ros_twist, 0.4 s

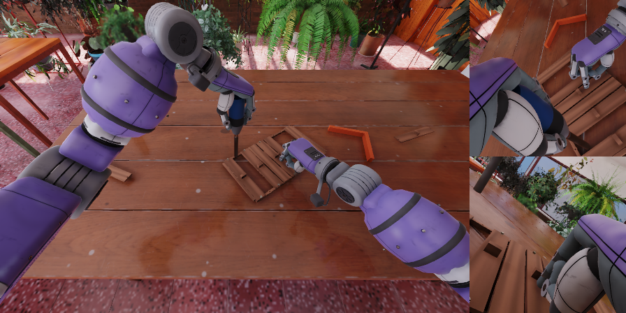R 552 -151 28, 47 27 -84, 73 42 54, 0, tips 21 44 80, 18 47 124, 6 44 75, -10 40 66. L 538 -1 187, 0 3 -100, -49 87 3, 27, tips 18 -27 124, 21 -70 125, 4 -67 124, -12 -65 121. Base. Head 0 50. Camera 183 0 478, 64 0 -77, 0 -100 0

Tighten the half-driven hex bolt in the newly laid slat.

right_twist: {linear: {x: 0.000, y: 0.000, z: 0.000}, angular: {x: 0.00, y: 0.00, z: 0.00}}
right_gripper: {position: 0.000}
right_thumb: {thumb_x: 0.000, thumb_y: 0.000, thumb_z: 0.000}
right_index: {index_x: 0.000, index_y: 0.000, index_z: 0.000}
right_middle: {middle_x: 0.000, middle_y: 0.000, middle_z: 0.000}
right_ring: {ring_x: 0.000, ring_y: 0.000, ring_z: 0.000}
left_twist: {linear: {x: -0.147, y: -0.107, z: -0.025}, angular: {x: 0.00, y: -0.01, z: 0.00}}
left_gripper: {position: 0.012}
left_thumb: {thumb_x: 0.000, thumb_y: 0.000, thumb_z: 0.000}
left_index: {index_x: 0.000, index_y: 0.000, index_z: 0.000}
left_middle: {middle_x: 0.000, middle_y: 0.000, middle_z: 0.000}
left_ring: {ring_x: 0.000, ring_y: 0.000, ring_z: 0.000}
cmd_vel: {linear: {x: 0.000, y: 0.000}, angular: {z: 0.000}}
head: {pan: 0.00, tilt: 0.00}
